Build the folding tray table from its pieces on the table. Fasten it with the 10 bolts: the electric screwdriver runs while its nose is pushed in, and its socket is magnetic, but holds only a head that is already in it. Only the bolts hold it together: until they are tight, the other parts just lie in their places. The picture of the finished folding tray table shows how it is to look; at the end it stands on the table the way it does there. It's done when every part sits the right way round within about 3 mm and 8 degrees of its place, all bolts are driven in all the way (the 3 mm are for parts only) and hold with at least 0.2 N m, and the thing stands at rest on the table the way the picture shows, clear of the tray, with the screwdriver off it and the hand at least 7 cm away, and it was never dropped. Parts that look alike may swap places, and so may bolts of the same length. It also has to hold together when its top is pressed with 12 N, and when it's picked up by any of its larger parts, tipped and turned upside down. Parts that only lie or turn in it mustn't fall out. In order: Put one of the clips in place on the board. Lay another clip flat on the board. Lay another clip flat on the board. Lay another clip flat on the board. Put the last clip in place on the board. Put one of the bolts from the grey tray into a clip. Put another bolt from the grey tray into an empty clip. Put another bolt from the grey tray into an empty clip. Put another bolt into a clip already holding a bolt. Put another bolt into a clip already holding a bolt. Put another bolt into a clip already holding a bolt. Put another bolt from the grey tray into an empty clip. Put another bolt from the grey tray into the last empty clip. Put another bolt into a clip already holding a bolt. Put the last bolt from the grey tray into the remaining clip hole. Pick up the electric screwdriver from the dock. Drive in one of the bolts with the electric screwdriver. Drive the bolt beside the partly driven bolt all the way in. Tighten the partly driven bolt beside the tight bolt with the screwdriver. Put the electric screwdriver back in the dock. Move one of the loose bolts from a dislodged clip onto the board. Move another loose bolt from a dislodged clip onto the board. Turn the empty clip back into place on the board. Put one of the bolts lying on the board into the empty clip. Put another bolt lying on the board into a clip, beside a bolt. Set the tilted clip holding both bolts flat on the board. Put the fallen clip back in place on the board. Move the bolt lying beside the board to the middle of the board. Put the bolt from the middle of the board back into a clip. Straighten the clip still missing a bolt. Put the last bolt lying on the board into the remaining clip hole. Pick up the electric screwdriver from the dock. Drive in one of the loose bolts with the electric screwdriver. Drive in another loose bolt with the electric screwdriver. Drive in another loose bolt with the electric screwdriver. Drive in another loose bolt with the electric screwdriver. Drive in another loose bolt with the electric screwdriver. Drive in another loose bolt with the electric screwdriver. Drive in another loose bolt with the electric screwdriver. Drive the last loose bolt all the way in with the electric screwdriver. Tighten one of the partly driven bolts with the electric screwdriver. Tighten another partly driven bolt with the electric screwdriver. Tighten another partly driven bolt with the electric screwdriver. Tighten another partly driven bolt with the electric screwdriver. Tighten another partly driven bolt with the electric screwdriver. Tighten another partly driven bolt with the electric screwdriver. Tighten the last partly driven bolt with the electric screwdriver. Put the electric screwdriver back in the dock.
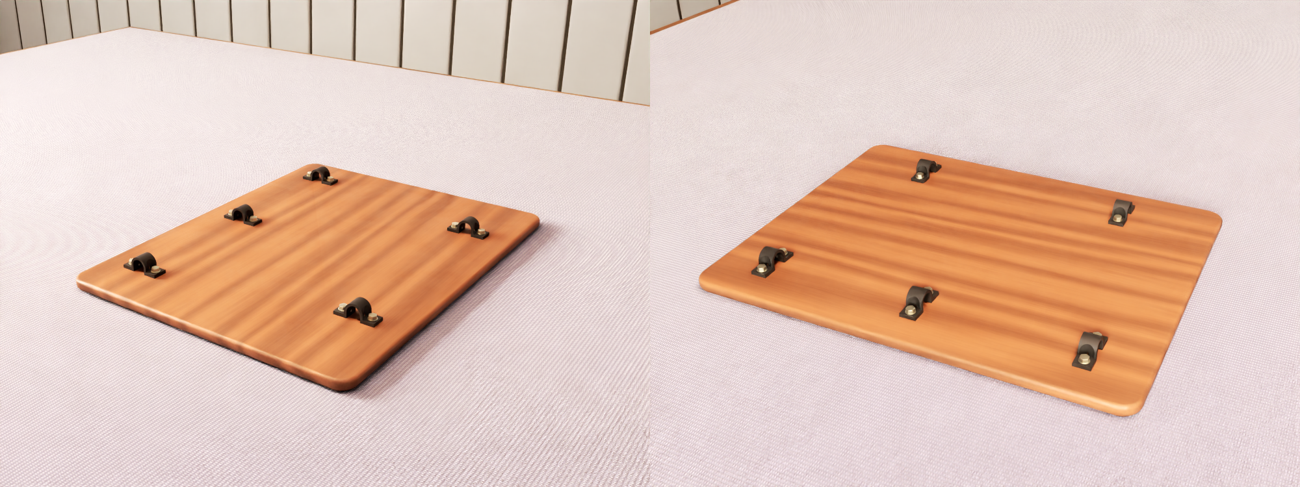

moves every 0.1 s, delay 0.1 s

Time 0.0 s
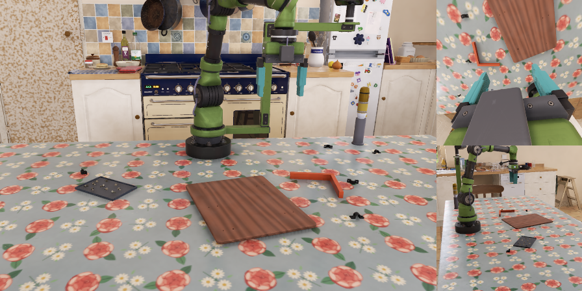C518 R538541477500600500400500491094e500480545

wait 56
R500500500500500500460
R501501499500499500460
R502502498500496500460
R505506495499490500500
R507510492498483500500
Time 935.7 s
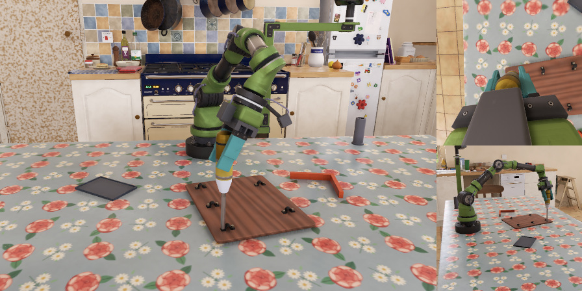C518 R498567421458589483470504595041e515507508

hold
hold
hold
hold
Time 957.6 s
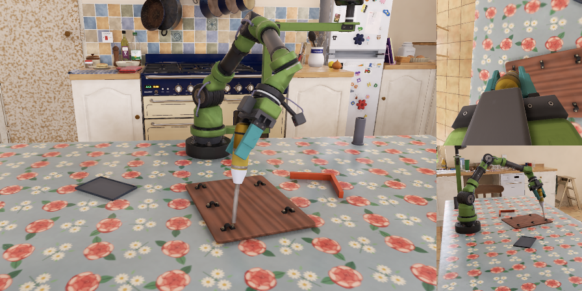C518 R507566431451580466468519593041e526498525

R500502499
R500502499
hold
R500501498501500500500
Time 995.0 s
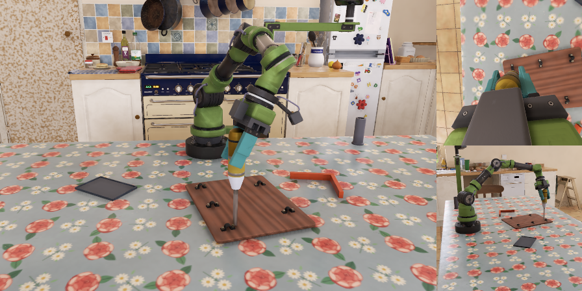C518 R505567425459590483470504595041e520506511

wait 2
R501498501
R501498502
R502497503
R502497503
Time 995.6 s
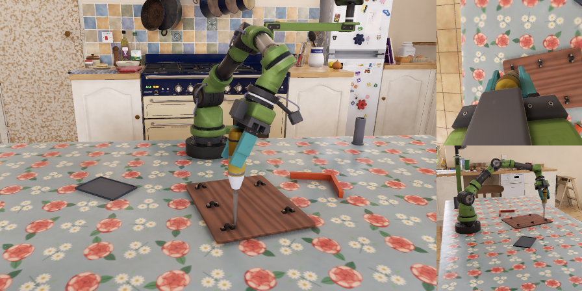C518 R505567425458589483470504595041e520505512

R502495502
R500494500
R500493500
R500493499
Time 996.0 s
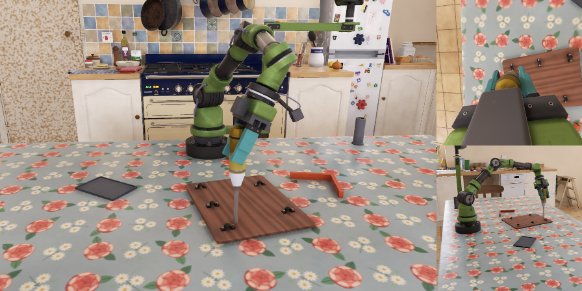C518 R505565426458589483470504595041e520505512

R500494493
R499496487
R499498486
R499499488
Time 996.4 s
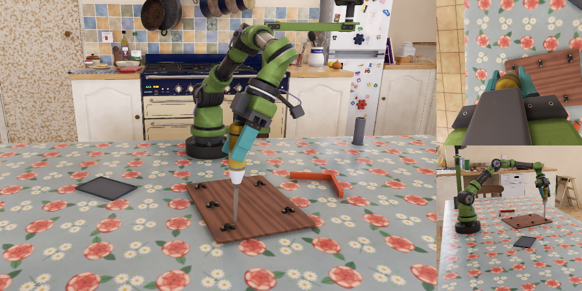C518 R505563423458589483470504595041e519507510

R500500493
hold
hold
hold
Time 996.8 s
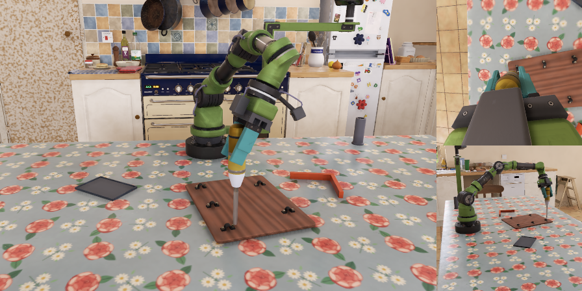C518 R505564420458589483470504595041e519511507

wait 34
R500500502
R500501505
R500502507
R499502506
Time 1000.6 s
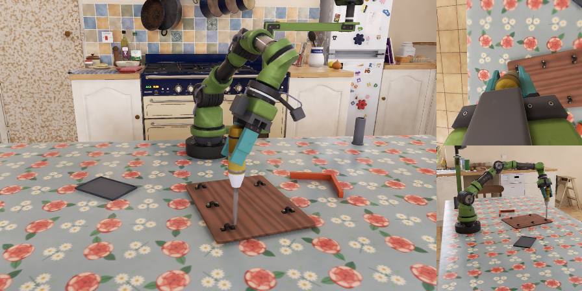C518 R505564421458589483470504595041e519509509

R499502504
R500502502
hold
R501500501
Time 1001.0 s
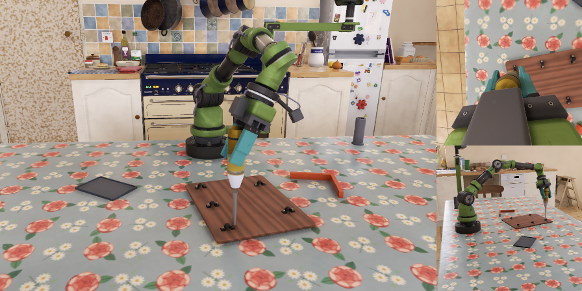C518 R504565423458589483470504595041e519508509

hold
R500499500
hold
hold
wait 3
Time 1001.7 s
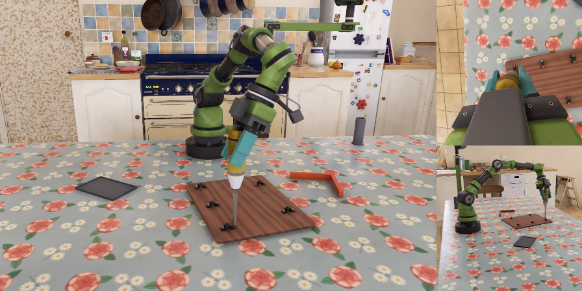C518 R504566423458589483470504595041e519508510

R500500500
hold
R500501500
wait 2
R500501500
hold
R499501499
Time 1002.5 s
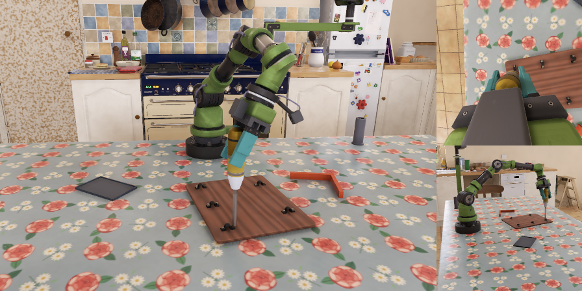C518 R504566423458589483470504595041e519508509

R499501498
hold
hold
hold
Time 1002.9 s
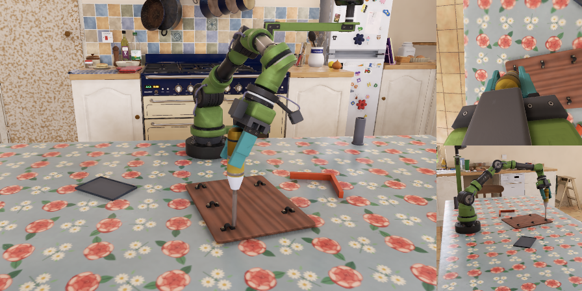C518 R504566422458589483470504595041e519508509

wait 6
R500499500
R500498500
R500497499
R500495499
R500493500
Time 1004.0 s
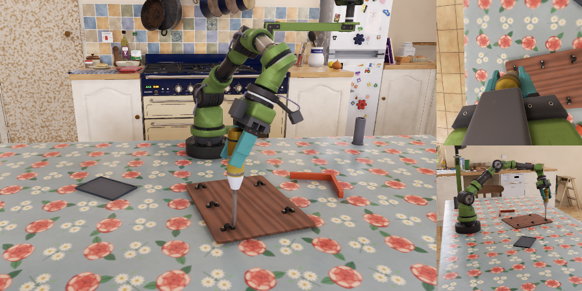C518 R504566422458589483470504595041e519508509

R500493499
R501494497
R501496495
R501498495
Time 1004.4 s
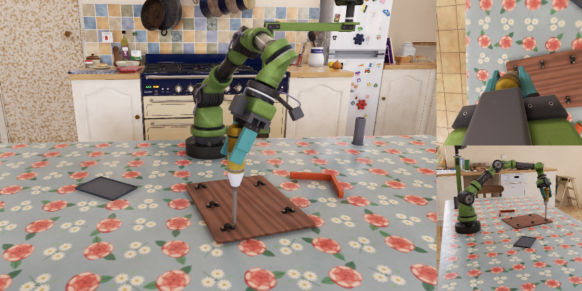C518 R504564422458589483470504595041e519509509

R501499496
hold
hold
hold
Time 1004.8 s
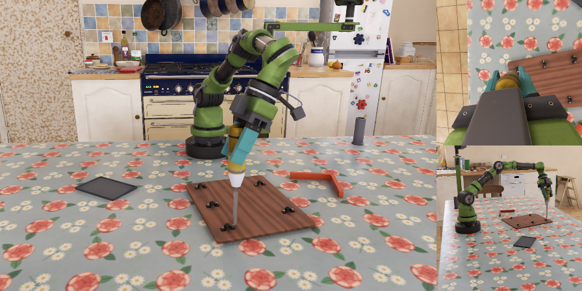C518 R505563420458589483470504595041e519510507

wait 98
R500499501
R501500504
R502500508
R502500510
R501501510
